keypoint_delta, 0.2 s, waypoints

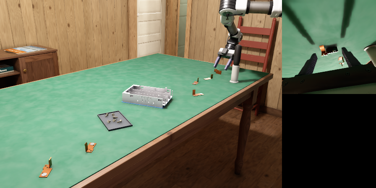R 514 424 1636, -47 81 -35, 60 0 -80, 74. Base. Camera 1224, 0 35 94, 100 0 0

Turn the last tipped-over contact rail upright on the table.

R493513493502500497497500504
